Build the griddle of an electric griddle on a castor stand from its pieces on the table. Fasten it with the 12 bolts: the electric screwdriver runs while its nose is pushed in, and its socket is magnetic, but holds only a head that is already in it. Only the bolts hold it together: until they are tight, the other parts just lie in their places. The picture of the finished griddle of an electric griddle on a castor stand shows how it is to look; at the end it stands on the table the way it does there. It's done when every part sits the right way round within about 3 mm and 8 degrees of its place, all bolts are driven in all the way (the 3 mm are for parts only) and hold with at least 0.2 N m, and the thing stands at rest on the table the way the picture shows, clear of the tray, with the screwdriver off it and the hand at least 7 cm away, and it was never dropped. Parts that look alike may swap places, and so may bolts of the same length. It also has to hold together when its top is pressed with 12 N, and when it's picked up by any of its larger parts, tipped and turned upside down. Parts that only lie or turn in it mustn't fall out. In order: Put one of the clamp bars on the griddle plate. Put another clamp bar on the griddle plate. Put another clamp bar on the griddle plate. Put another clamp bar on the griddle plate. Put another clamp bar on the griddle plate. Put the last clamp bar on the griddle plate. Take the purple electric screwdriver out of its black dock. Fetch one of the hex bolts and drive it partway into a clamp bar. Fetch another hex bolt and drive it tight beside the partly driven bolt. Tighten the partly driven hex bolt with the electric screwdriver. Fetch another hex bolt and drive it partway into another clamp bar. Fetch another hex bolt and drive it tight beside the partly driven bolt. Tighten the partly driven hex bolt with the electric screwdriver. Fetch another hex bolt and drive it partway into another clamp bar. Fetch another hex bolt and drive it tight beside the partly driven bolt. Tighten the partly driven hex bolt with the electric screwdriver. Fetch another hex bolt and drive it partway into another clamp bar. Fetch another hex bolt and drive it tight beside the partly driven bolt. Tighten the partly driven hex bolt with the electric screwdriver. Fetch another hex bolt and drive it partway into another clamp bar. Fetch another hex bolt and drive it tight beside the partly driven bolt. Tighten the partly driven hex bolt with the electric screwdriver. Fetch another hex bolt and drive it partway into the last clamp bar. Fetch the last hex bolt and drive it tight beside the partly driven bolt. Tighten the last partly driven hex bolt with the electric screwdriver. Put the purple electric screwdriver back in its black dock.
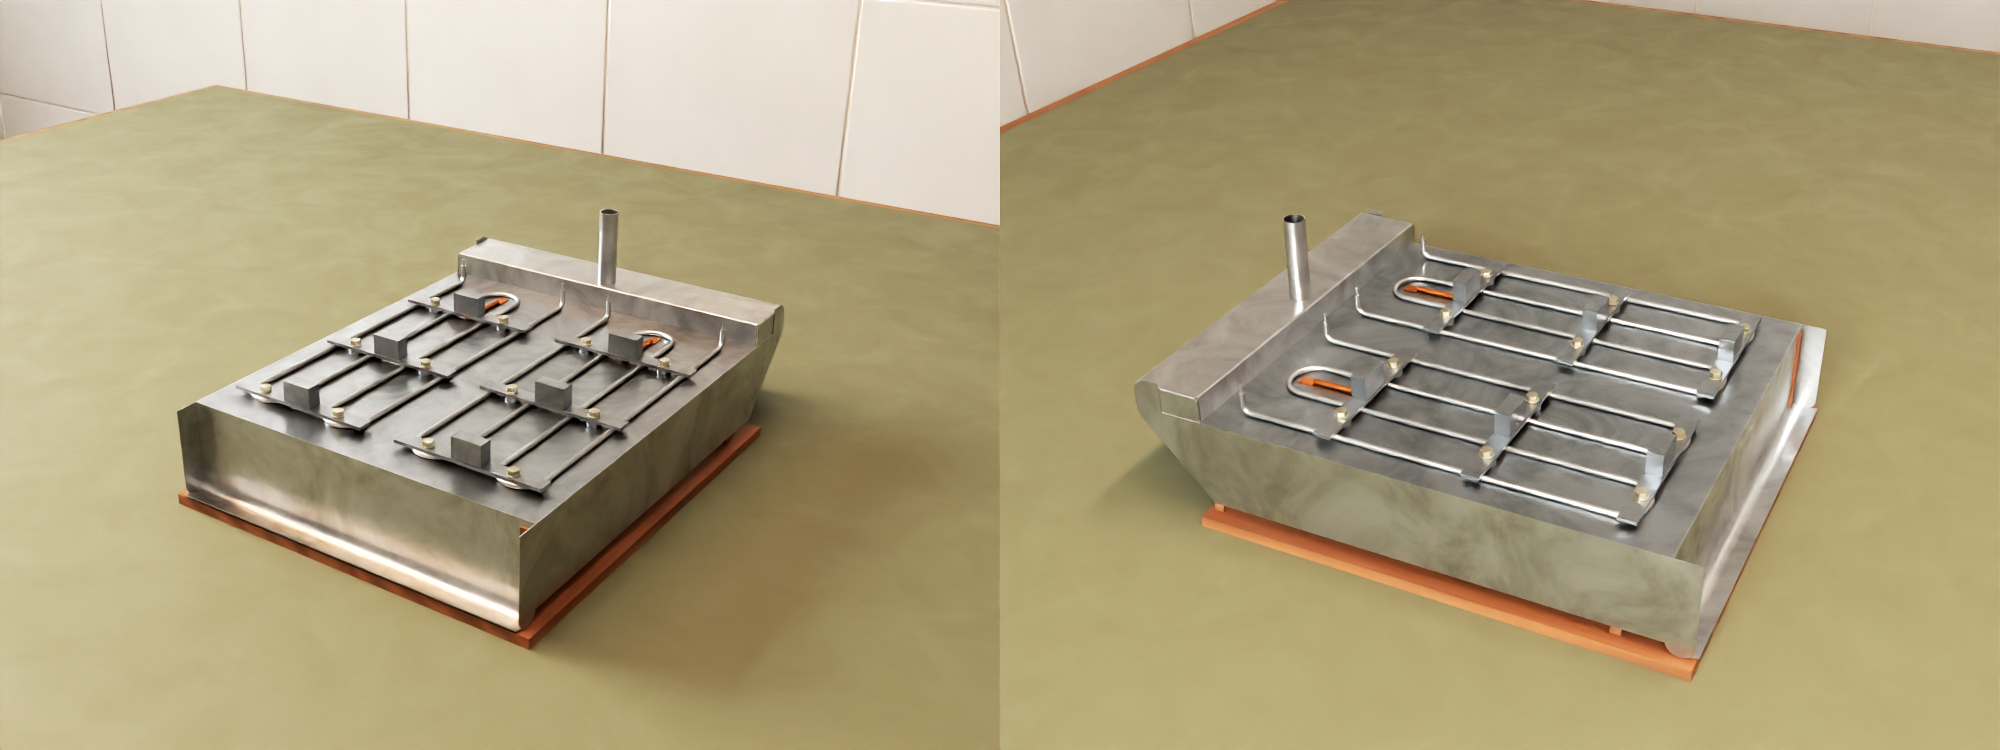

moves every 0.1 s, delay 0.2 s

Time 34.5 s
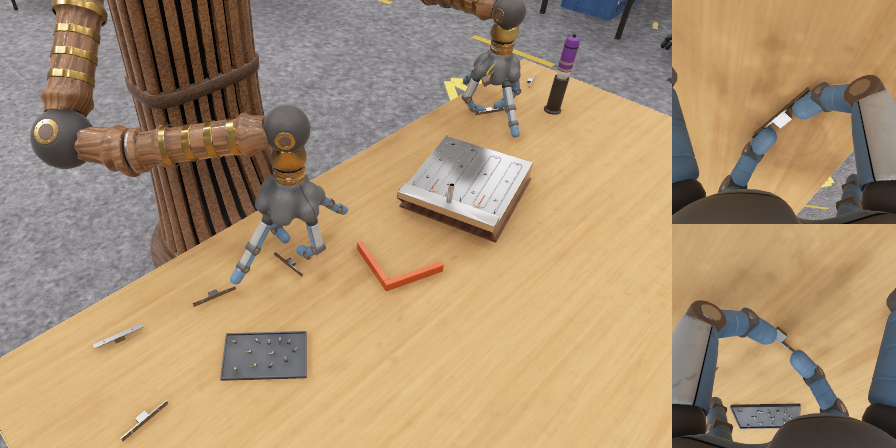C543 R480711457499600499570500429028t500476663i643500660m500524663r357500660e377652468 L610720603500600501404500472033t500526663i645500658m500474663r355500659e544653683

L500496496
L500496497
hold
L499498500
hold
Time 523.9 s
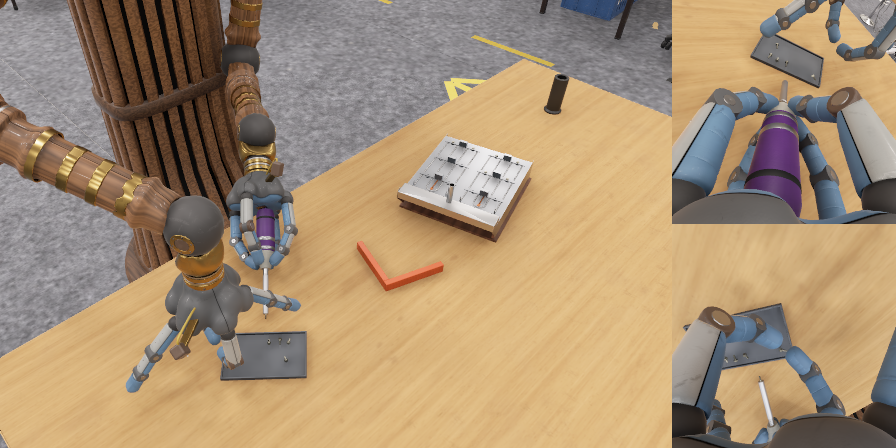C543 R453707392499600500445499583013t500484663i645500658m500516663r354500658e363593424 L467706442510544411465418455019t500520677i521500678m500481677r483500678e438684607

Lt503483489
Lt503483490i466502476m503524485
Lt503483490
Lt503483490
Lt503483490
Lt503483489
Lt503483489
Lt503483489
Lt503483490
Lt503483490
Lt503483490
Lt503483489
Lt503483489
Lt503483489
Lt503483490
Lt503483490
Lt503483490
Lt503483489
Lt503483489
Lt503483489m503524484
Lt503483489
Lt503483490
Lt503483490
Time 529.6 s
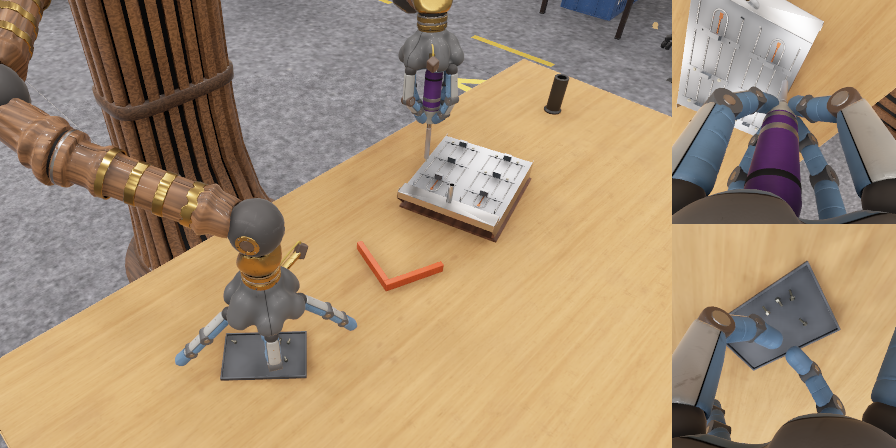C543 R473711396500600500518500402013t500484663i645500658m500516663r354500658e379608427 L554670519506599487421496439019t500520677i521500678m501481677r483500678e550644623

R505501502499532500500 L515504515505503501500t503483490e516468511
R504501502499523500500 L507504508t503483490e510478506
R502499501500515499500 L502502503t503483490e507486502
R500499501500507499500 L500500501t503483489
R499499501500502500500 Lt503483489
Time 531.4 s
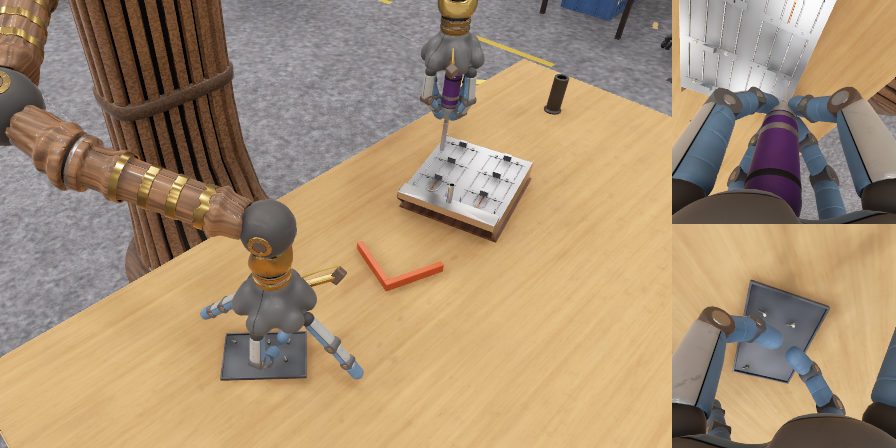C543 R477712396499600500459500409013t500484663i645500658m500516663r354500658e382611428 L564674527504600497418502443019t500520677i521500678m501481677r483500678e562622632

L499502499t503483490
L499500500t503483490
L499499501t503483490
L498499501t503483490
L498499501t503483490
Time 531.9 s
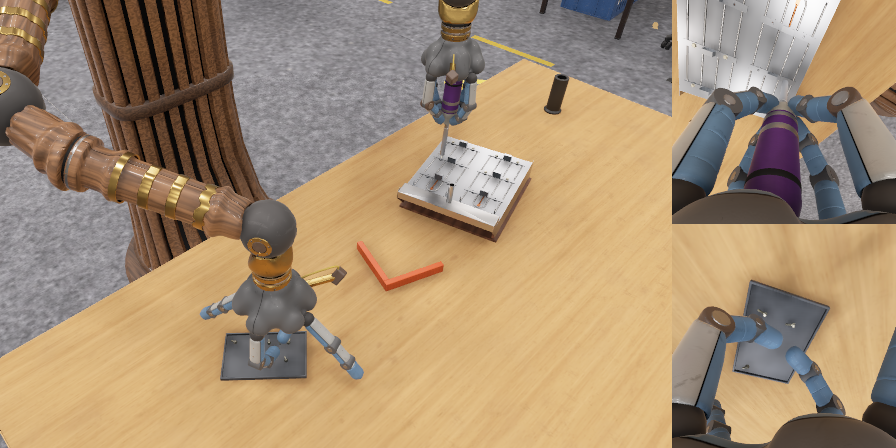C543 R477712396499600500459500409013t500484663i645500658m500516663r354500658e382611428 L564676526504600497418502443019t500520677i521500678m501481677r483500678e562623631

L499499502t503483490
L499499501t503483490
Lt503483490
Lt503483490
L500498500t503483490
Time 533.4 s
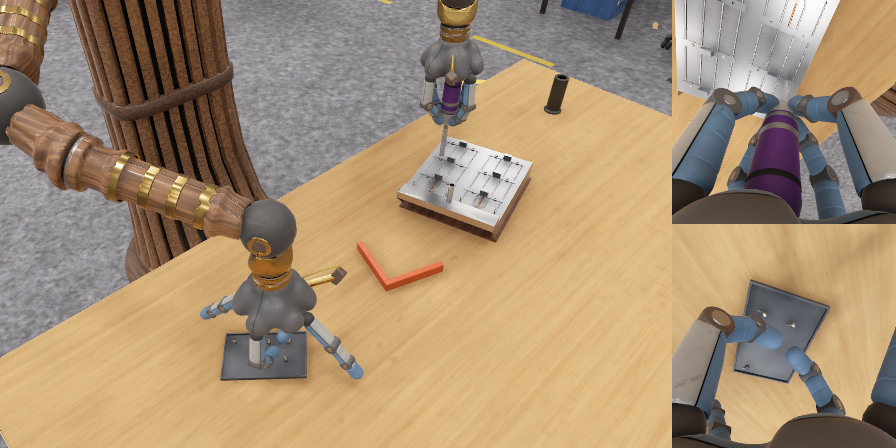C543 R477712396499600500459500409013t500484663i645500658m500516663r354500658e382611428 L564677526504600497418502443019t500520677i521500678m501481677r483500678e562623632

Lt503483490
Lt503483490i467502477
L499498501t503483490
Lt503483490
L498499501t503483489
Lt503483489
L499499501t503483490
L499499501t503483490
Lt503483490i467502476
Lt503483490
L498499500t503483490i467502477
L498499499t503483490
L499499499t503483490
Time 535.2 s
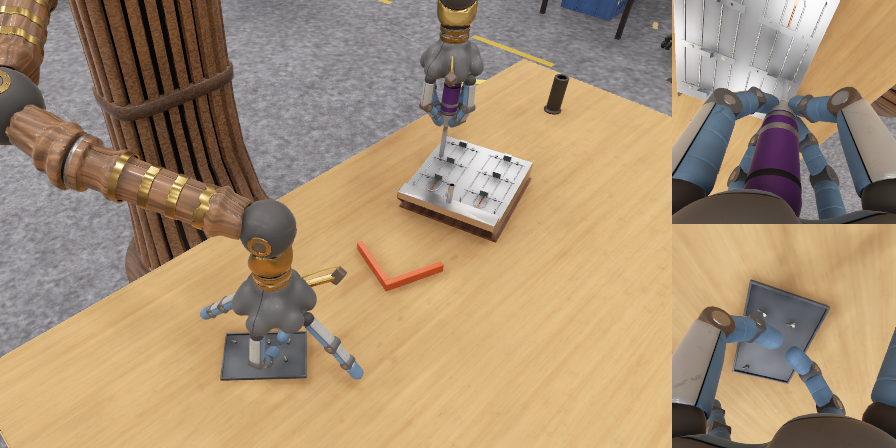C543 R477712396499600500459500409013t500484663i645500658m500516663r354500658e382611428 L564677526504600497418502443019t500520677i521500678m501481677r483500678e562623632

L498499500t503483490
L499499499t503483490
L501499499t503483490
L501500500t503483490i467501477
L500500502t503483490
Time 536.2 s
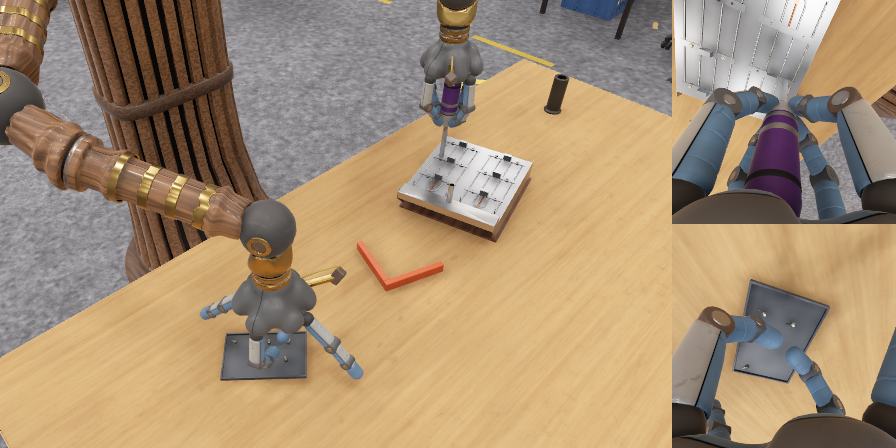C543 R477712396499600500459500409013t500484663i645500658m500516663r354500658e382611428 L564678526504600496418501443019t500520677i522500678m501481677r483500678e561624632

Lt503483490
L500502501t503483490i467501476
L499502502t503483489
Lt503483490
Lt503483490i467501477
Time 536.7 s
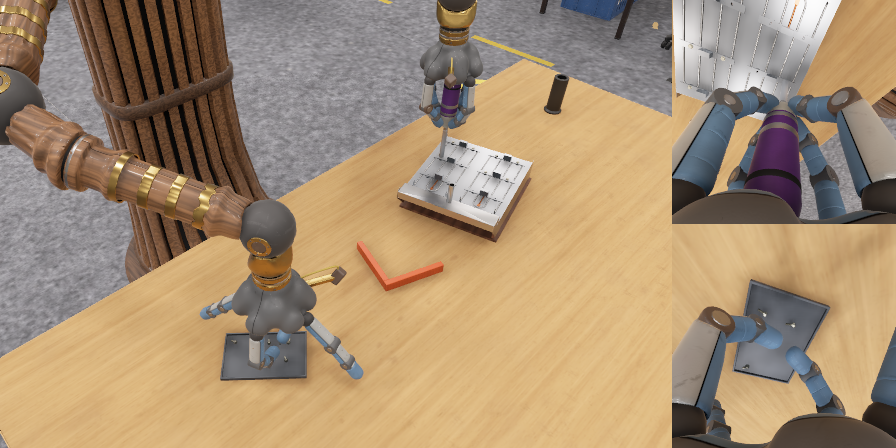C543 R477712396499600500459500409013t500484663i645500658m500516663r354500658e382611428 L564678526504600496418501443019t500520677i521500677m501482677r483500678e561624632

L499502501t503483490
Lt503483490
Lt503483490
Lt503483490
L499501501t503483490
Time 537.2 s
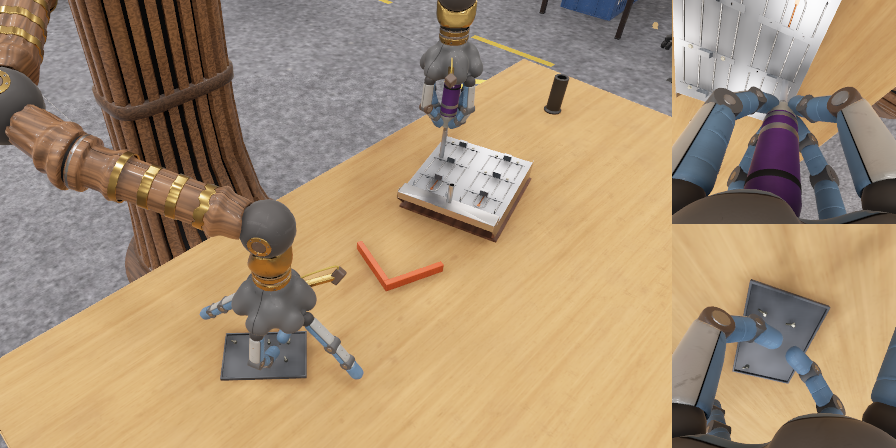C543 R477712396499600500459500409013t500484663i645500658m500516663r354500658e382611428 L564678526504600496418501443019t500520677i521500677m501482677r483500678e561624632

L499499501t503483490
L498497501t503483490
L499494501t503483490e504494496
L499490501t503483490
L500487503t503483490e506487498
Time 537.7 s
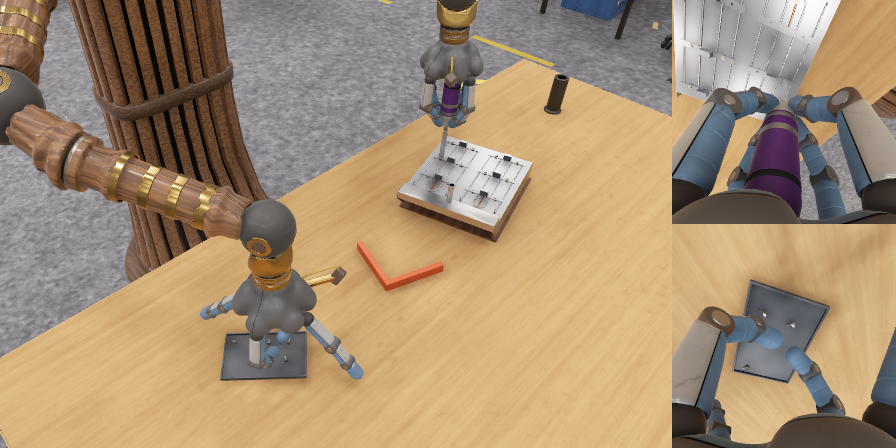C543 R477712396499600500459500409013t500484663i645500658m500516663r354500658e382611428 L564678526504600496418501443019t500520677i522500678m501481677r483500678e561624632

L500488505t503483490e507484501
L500491505t503483490e507484502
L499495503t503483490e505487500
L499497501t503483490
Lt503483490
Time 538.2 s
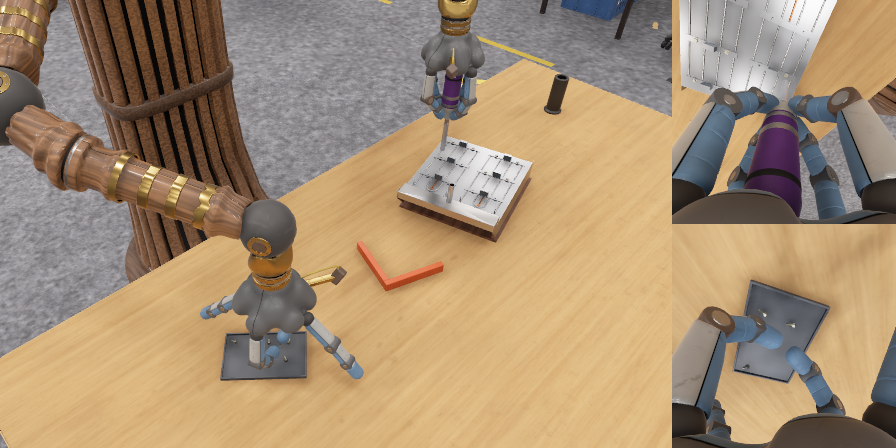C543 R477712396499600500459500409013t500484663i645500658m500516663r354500658e382611428 L564673528504600497418502443019t500520677i521500678m501481677r483500678e564618633

Lt503483490
Lt503483490
Lt503483490
Lt503483490
Lt503483490
Lt503483490
Lt503483490
Lt503483490
Lt503483490
Lt503483490
Lt503483490
Lt503483490
Lt503483490
Lt503483490
Lt503483490
Lt503483490
Lt503483490
R499500501 Lt503483490r519499489
R501503500500499500500 Lt503483490
R502506500500498500500 Lt503483490
R504510500500496500500 Lt503483490
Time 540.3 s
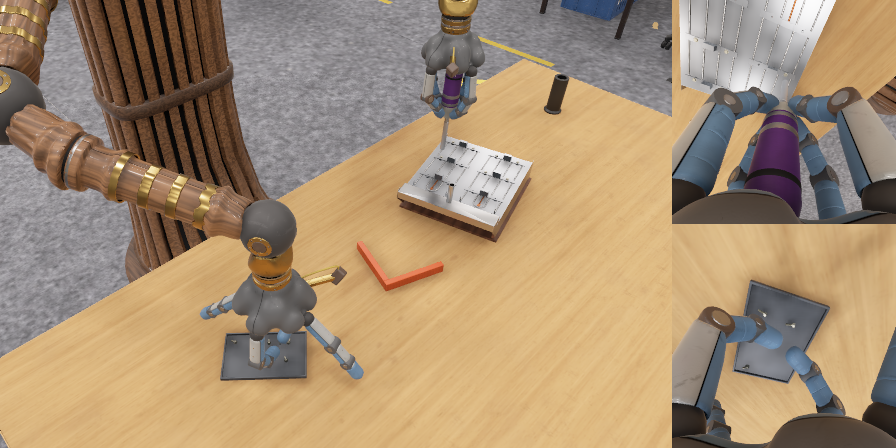C543 R477712396499600500459500409013t500484663i645500658m500516663r354500658e382611428 L564673528504600497418502443019t500520677i521500678m501481677r483500678e564616634

R504513499499495500500 L499498501t503483490
R503512499 Lt503483490
R501508499500499499500 Lt503483490
R500505500500499499500 Lt503483489m502524484
R499503501 Lt503483489
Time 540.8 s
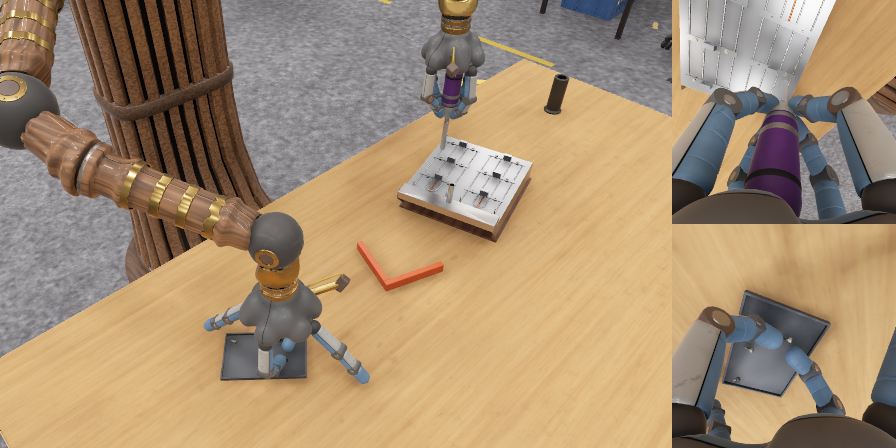C543 R479718395499600500464500407013t500484663i645500658m500516663r354500658e386614430 L564673528504600497418502443019t500520677i521500678m501481677r483500678e564616634

Lt503483490
Lt503483490
Rt500503500m500497500 Lt503483490
Rt500505500m500495500 Lt503483490
Rt500505500m500495500 Lt503483490
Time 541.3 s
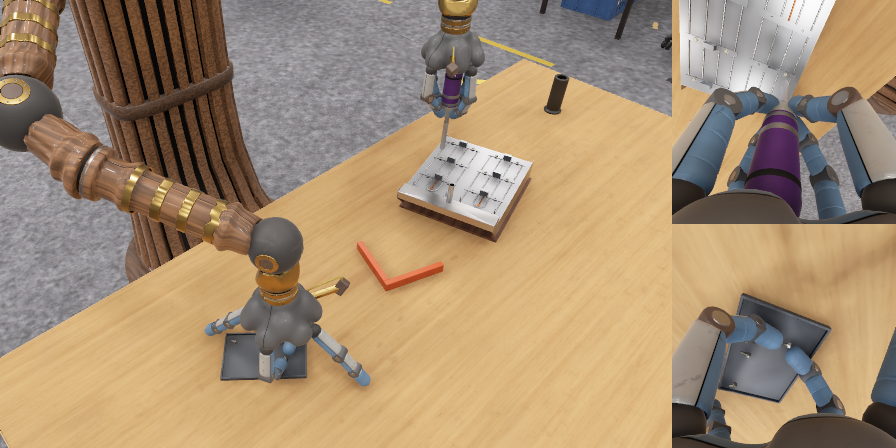C543 R479720395500600500465500406012t500484663i645500658m500516663r354500658e386615430 L564673528504600497418502443019t500520677i521500678m500481677r483500678e564616634

Rt500505500m500495500 Lt503483490
Rt500505500m500495500 Lt503483489
Rm500495500 Lt503483489
Rt500501499m500498498 Lt503483490
Rt500503498i494500505m500495497r504500503 Lt503483490
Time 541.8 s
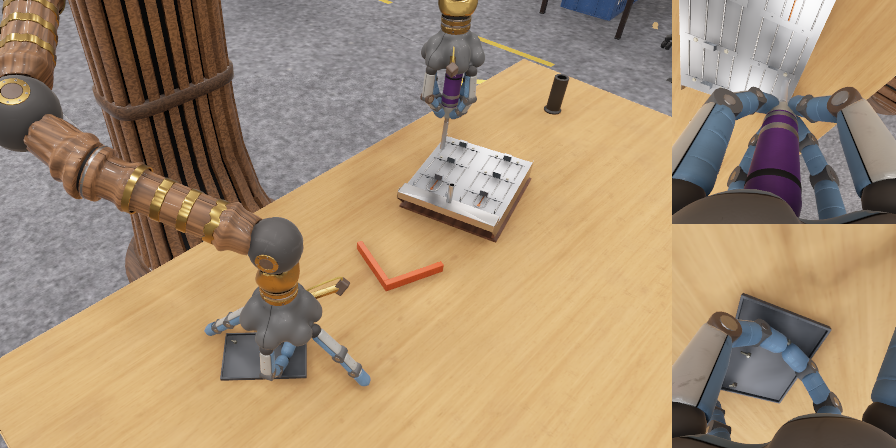C543 R479720395500600500465500406000t500492663i645500658m500510663r354500658e386615430 L564673528504600497418502443019t500520677i521500678m500481677r483500678e564616634

R499499500i493500506r506500505 Lt503483490
R499496500t500502499i492500506m500497499r506500505 Lt503483490
R498493501i492500506r508500506 Lt503483490
R497489502i493500505r507500505 Lt503483490
R496487501i495500504 Lt503483489
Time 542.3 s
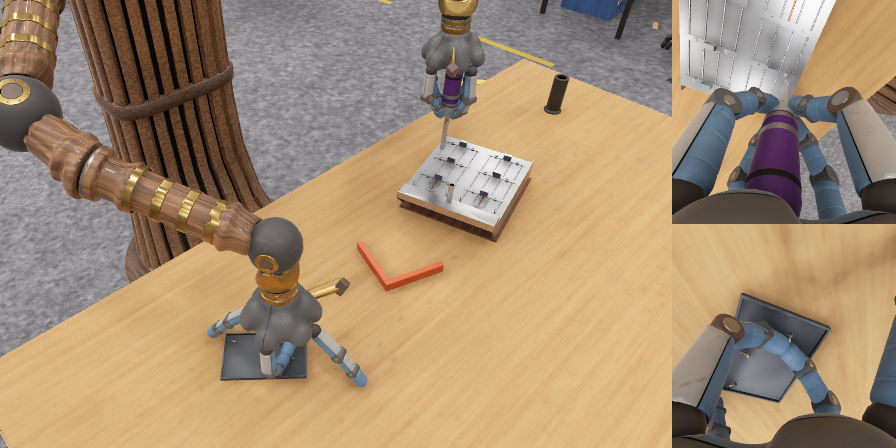C543 R479720395500600500465500406000t500494662i639500663m500507662r359500662e386615430 L564673528504600497418502443019t500520677i521500678m500481677r483500678e564616634

R494486501r504500503e498492497 Lt503483489
R493488501i499500501 Lt503483490i467502477
R494491501r502500501 Lt503483490
R496495501 Lt503483490
Ri500500499r499500499 Lt503483490
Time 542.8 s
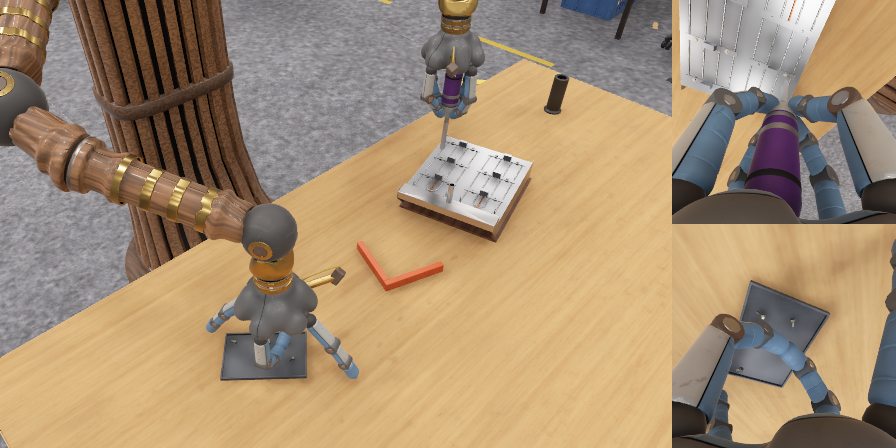C543 R477714396500600500465500406000t500494662i632500668m500507662r367500668e382611428 L564673528504600497418502443019t500520677i521500678m500481677r483500678e564616634

Ri501500499 Lt503483489
Ri501500499 Lt503483489
Lt503483490
Lt503483490
Lt503483490
R499499501 Lt503483489
Lt503483489
Lt503483489r519499488
Lt503483490
Lt503483490
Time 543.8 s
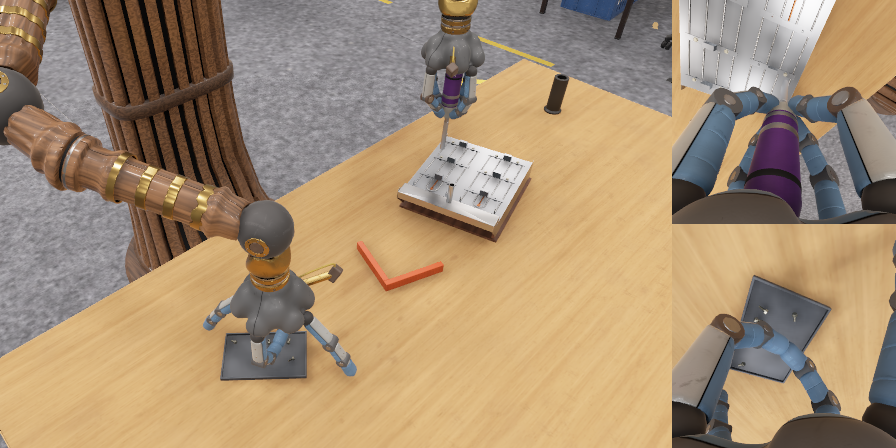C543 R476712396500600500465500406000t500494662i633500668m500507662r368500668e381611428 L564673528504600497418502443019t500520677i521500678m500481677r483500678e564616634

Lt503483490
Lt503483490
Lt503483490
Lt503483490
Lt503483489
Lt503483489
Lt503483490
R500499501500499500500t500500499i502500499m500499499r498500499 Lt503483490
R500499501500496500500t500496500i507500495m500503500r493500495 Lt503483490
R500499500500491500500t500492500i511500492m500508500r489500492 Lt503483489
R501498499500486500500t500491501i511500491m500509501r489500491 Lt503483489
R502498499500483500500 Lt503483490
R502499499500481500500e509496499 Lt503483490
R501499498500479500500r496500496 Lt503483490
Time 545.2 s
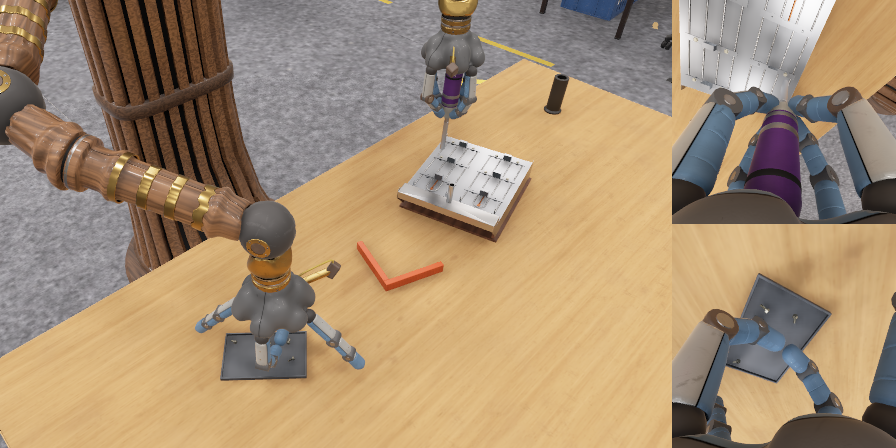C543 R477712395500600500477500403007t500486663i643500660m500513662r356500660e382611428 L564673528504600497418502443019t500520677i521500678m500481677r483500678e564616634

R501498498500479500500 Lt503483490
R501498499500479500500 Lt503483489
R502499499500480500500 Lt503483489
R502499498500480500500e509497500 Lt503483490
R501499499500481499500 Lt503483490
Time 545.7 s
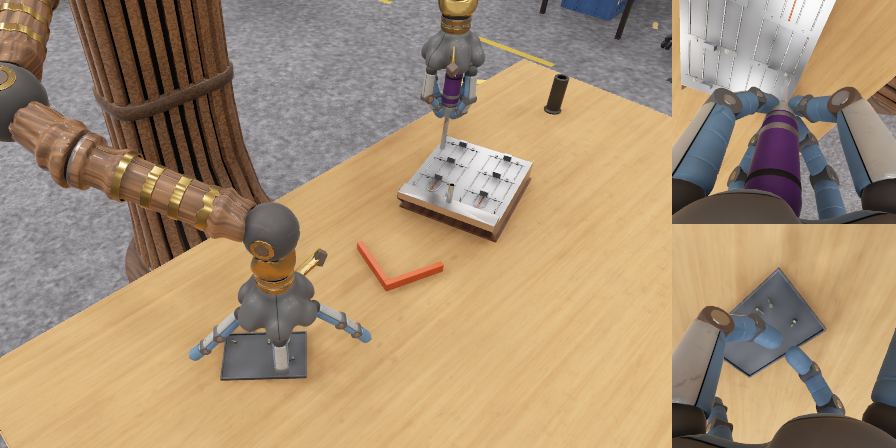C543 R478712394499600500517500401013t500483663i646500657m500516663r357500660e384609427 L564673528504600497418502443019t500520677i521500678m500481677r483500678e565616634

R500499499500485500500 Lt503483490
R500499499500490500500 Lt503483489
R500499500499495500500 Lt503483489
Lt503483490
R499499500500500500500 Lt503483490
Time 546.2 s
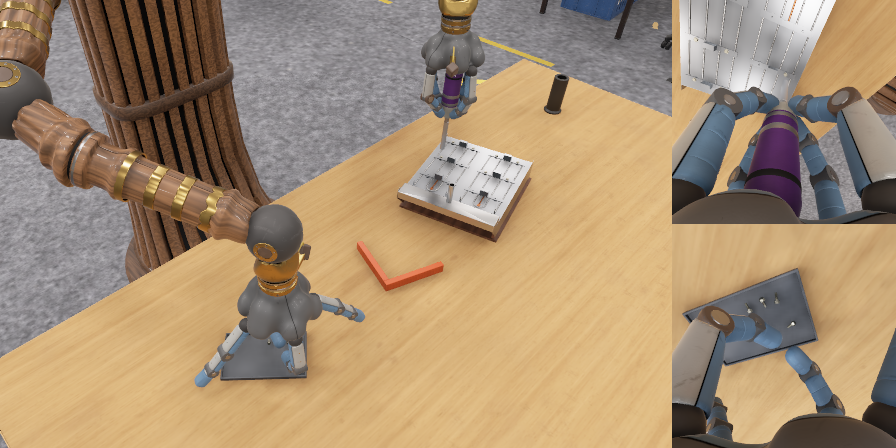C543 R479712393499600500546501411013t500483663i646500657m500516663r357500660e386608427 L564673528504600497418502443019t500520677i521500678m500481677r483500678e565616634

R499499500 Lt503483490
Lt503483489
Lt503483489
Lt503483490
Lt503483490
Lt503483490
Lt503483489
Lt503483489
Lt503483489
Lt503483490
R500501501 Lt503483490
R501504502 Lt503483490
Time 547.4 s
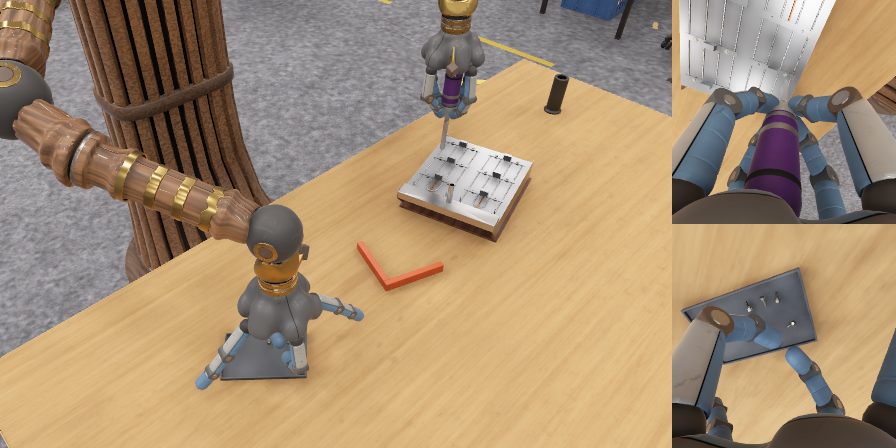C543 R479712393499600500547500412013t500483663i646500657m500516663r357500660e386608427 L564673528504600497418502443019t500520677i521500678m500481677r483500678e565616634

R502507502 Lt503483490
R503511503 Lt503483489
R504512503e512506505 Lt503483489
R502511502 Lt503483490
R500508500 Lt503483490
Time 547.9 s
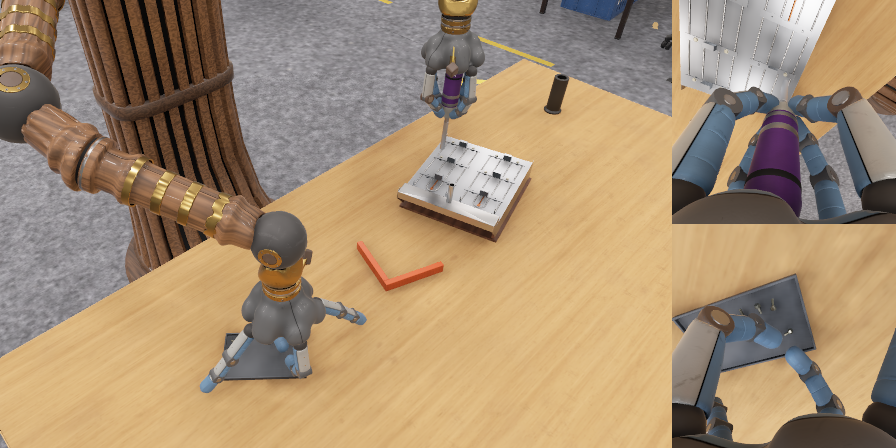C543 R481717394499600500547501412013t500483663i646500657m500516663r357500660e388610428 L564673528504600497418502443019t500520677i521500678m500482677r483500678e565616634

R499505501 Lt503483490
R499502501 Lt503483489
Lt503483489
Lt503483490
Rt500505500m500495500r497500497 Lt503483490
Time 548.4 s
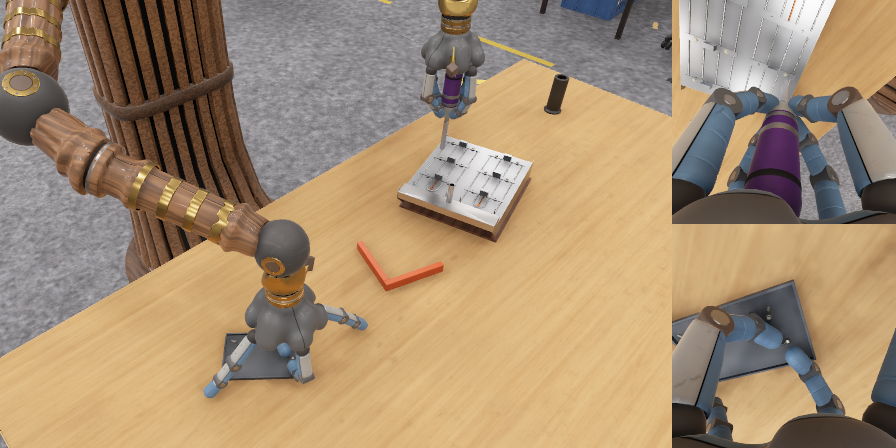C543 R481720394499600500547500412013t500484663i646500657m500516663r357500660e390612429 L564673528504600497418502443019t500520677i521500678m500482677r483500678e564616634

Lt503483490
Rt500505500m500495500 Lt503483489
Rt500505500m500495500 Lt503483489
Rt500505500m500495500 Lt503483489
Rt500499500m500499500 Lt503483490m503524484
Rt500502499i497500503m500497498r498500498 Lt503483490
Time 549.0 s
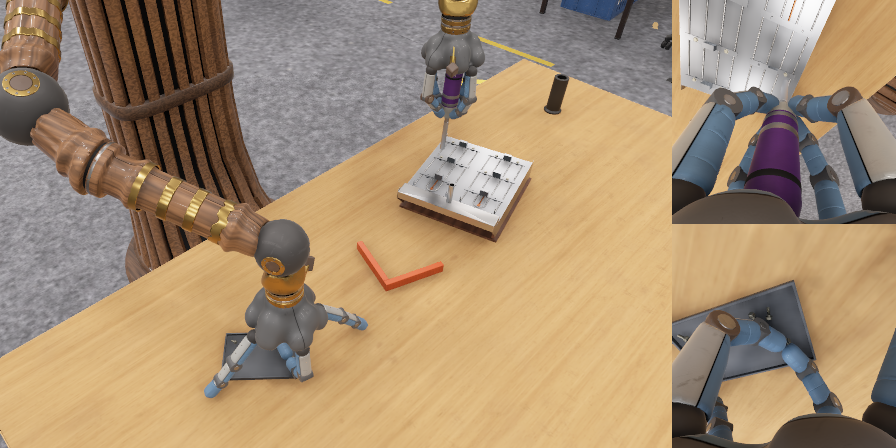C543 R481720394499600500547500412000t500490663i646500657m500510663r358500661e390612429 L564673528504600497418501443019t500520677i521500678m500482677r483500678e564616634

Rt500503498i493500506m500496497r502500501 Lt503483490
R499498501t500503499i492500506r503500503 Lt503483489
R499495501i492500506r502500502 Lt503483489
R499491500i492500506m500498499 Lt503483489
R498487499i495500504 Lt503483490
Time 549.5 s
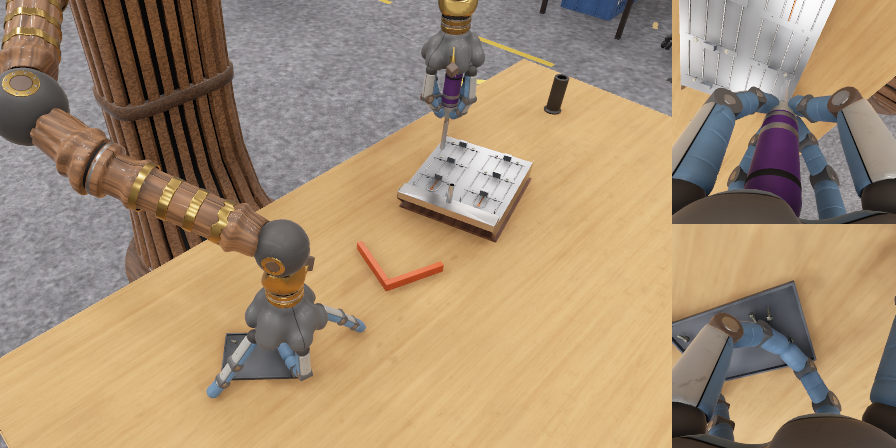C543 R481720394499600500547500412000t500493662i640500662m500508662r362500665e390612429 L564673528504600497418502443019t500520677i521500678m501482677r483500678e564616634

R496486499500501500500t500501499 Lt503483490
R495486499r499500499 Lt503483490
R495489498 Lt503483489
R497492499e502495499 Lt503483489
R498496500 Lt503483489
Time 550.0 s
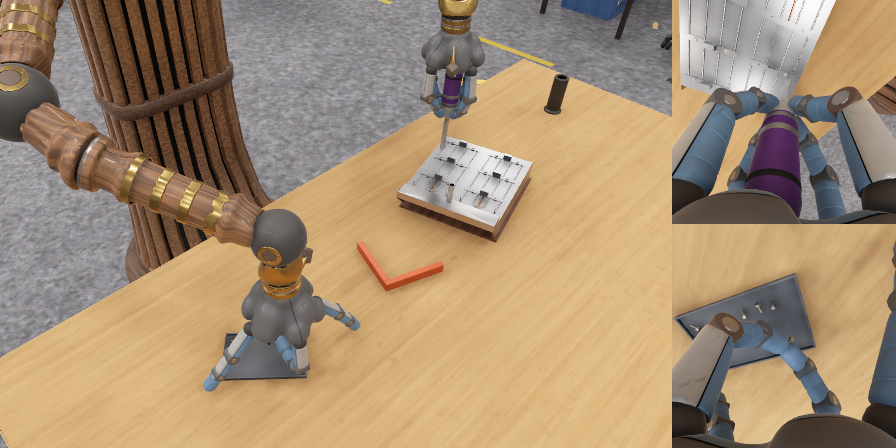C543 R480714394499600500547500412000t500493662i633500668m500507662r363500665e387609428 L564673528504600497418501443019t500520677i521500678m501482677r483500678e564616634

Lt503483490
Lt503483490
Lt503483490
Lt503483490
Lt503483489
R498499502500498499500 Lt503483489
R497500504500494499500 Lt503483490
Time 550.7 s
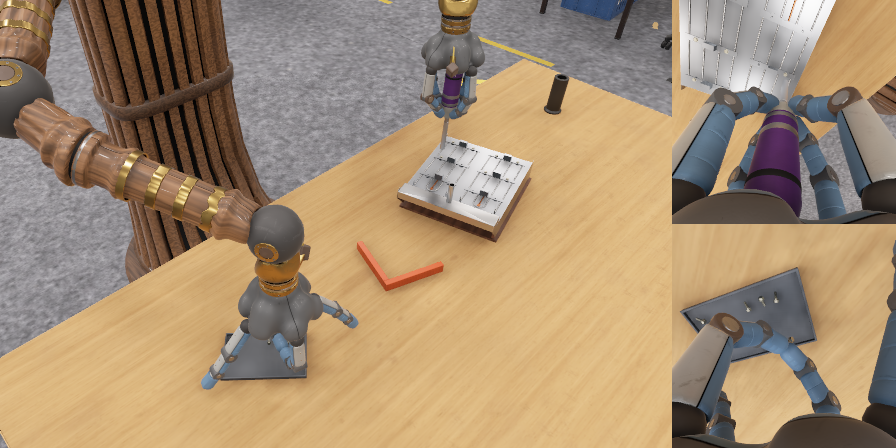C543 R479712393499600500547500412000t500493662i633500668m500507662r365500667e387608427 L564673528504600497418502443019t500520677i521500678m501482677r483500678e564616634

R495500507500487500500 Lt503483490
R493501511500480500500 Lt503483490
R491502515500474500500e494498499 Lt503483490
R490503519500470500500 Lt503483489
R489502519500468500500 Lt503483489
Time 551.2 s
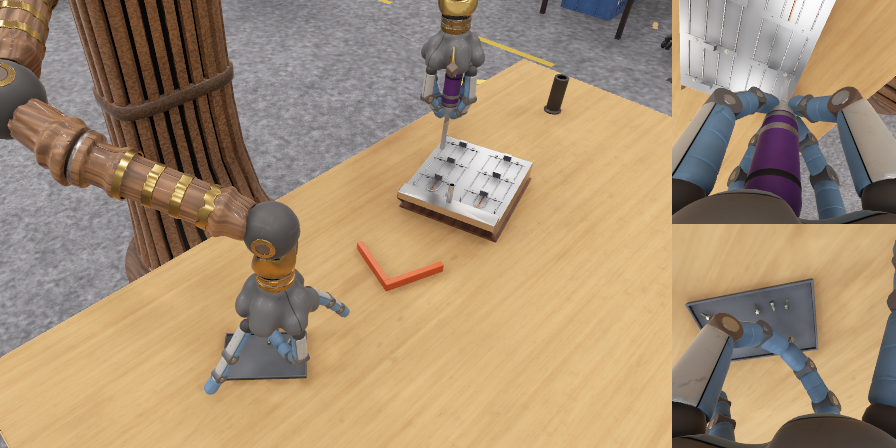C543 R478713396500600500563500422000t500493662i633500668m500507662r365500667e384608427 L564673528504600497418501443019t500520677i521500678m501482677r483500678e564616634

R489502519500469500500e493497499 Lt503483490
R490501518500470500500 Lt503483490
R491501517501471500500 Lt503483490
R492504515501474501500e498499499 Lt503483490
R493508512500479501500 Lt503483490
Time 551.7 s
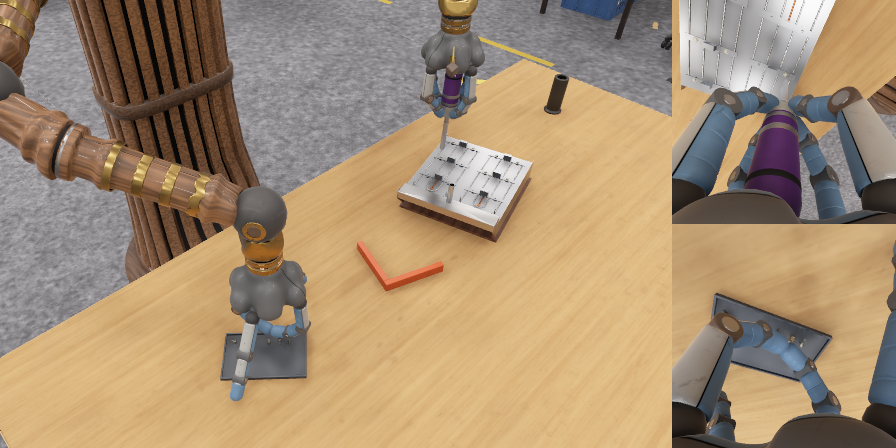C543 R473714406500600499595500470000t500493662i633500668m500507662r365500667e377605426 L564673528504600497418502443019t500520677i521500678m501482677r483500678e564616634

R494510509500486500500 Lt503483490
R496509505501494500500 Lt503483489
R497507502 Lt503483489
R499504502500500500500 Lt503483490
Lt503483490
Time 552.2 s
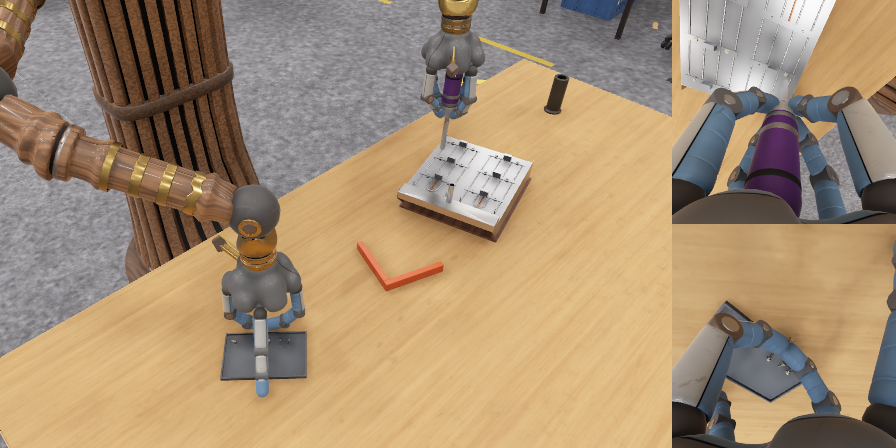C543 R470719412499600500600501504000t500493662i633500668m500507662r365500667e375606426 L564673528504600497418502443019t500520677i521500678m501482677r483500678e565616634

R499500501 Lt503483490
Lt503483490
Lt503483490
Lt503483490
Lt503483490
Rt500501500m500499500r499500499 Lt503483490
Rt500499500m500501500r499500500 Lt503483490
Lt503483490
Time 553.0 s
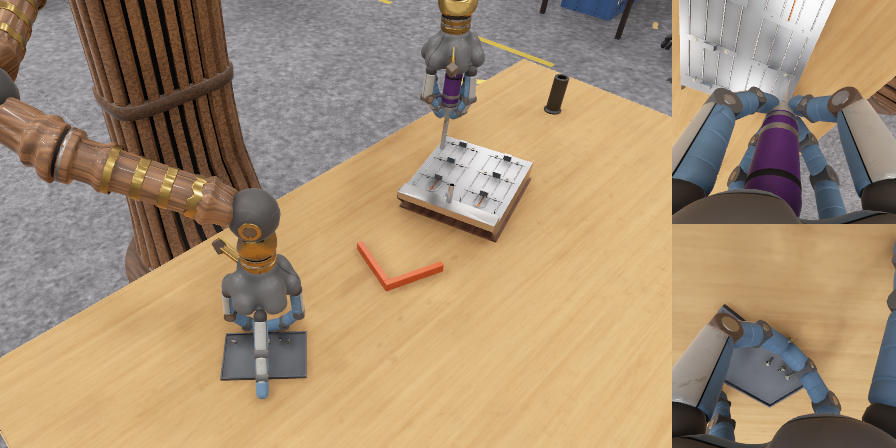C543 R470720412499600500600501504000t500493662i633500668m500507662r365500667e375607426 L564673528504600497418502443019t500520677i521500678m501482677r483500678e565616634

Rt500497500m500503500 Lt503483490
Rt500497500m500503500r497500498 Lt503483490
Rt500495500i502500499m500506500r499500500 Lt503483490
Rt500494500i506500495m500506500r496500497 Lt503483490
Ri508500494r494500495 Lt503483490
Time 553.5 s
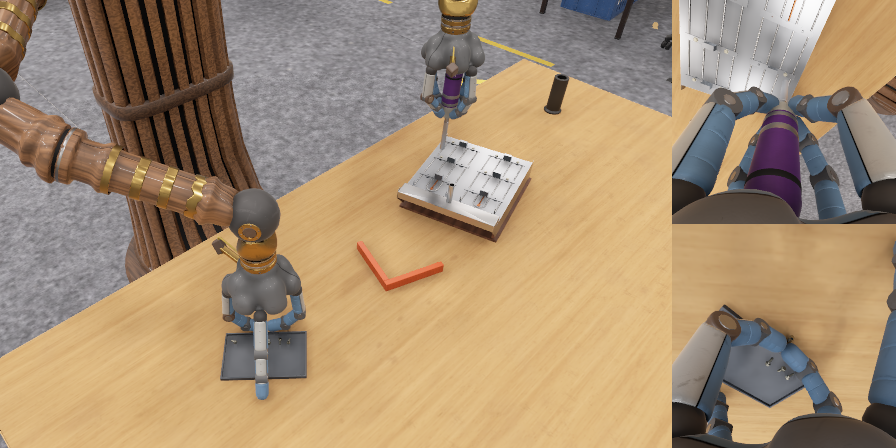C543 R470720412499600501600501504001t500489662i633500668m500510662r362500665e375607426 L564673528504600497418502443019t500520677i521500678m501482677r483500678e565616634

Ri512500490r493500494 Lt503483490
Ri508500493r495500495 Lt503483490
Rr497500497 Lt503483490
Rr496500496 Lt503483490
Rr495500496 Lt503483490
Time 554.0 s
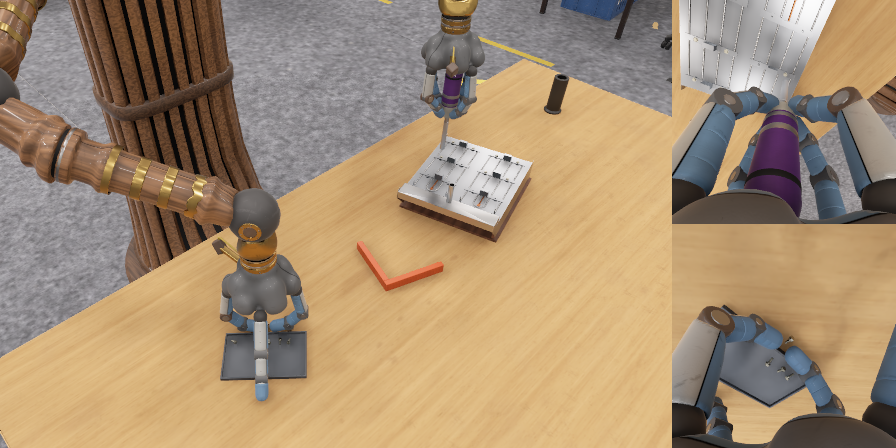C543 R470720412499600500600501504012t500484662i645500658m500516662r358500661e375607426 L564673528504600497418502443019t500520677i521500678m501482677r483500678e565616634

R499498501 Lt503483490
R500495500 Lt503483490
R500491500r499500499 Lt503483490
R500487499e503492498 Lt503483490
R500485497 Lt503483490
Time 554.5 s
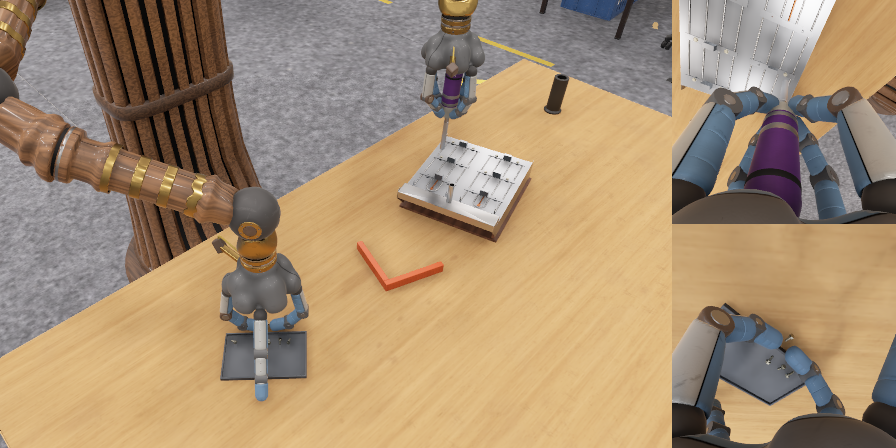C543 R470719412499600500600501504012t500484662i646500657m500516662r354500658e375607426 L564673528504600497418502443019t500520677i521500678m501482677r483500678e565616634

R500487496 Lt503483490
R499492498 Lt503483490
R499495499 Lt503483490
Lt503483490
Lt503483490
